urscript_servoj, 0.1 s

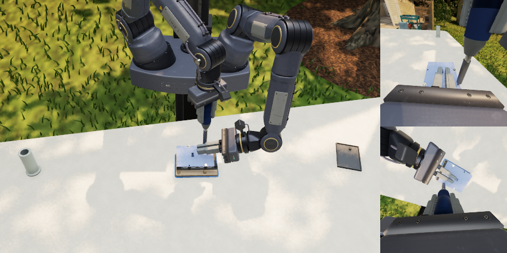R joints -39 48 -1 89 -17 57 13, 426 68 188, -1 0 -100, 60 -80 0, 32. L joints 8 65 -13 93 69 71 19, 464 56 77, -1 -96 -28, -100 1 -1, 6. Torso joints 529. Base. Camera 1233 56 920, -72 -3 -69, -5 100 0
servoj([-0.6763, 0.8452, -0.0205, 1.5533, -0.3052, 0.9945, 0.2200]) # right
rq_move(180) # right
servoj([0.1392, 1.1423, -0.2199, 1.6291, 1.2090, 1.2367, 0.3390]) # left
rq_move(240) # left
set_torso([0.529])
set_base([0.000, 0.000, 0.0000])

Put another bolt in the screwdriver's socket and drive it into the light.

servoj([-0.6814, 0.8420, -0.0202, 1.5611, -0.3059, 0.9863, 0.2260]) # right
rq_move(255) # right
rq_move(236) # left
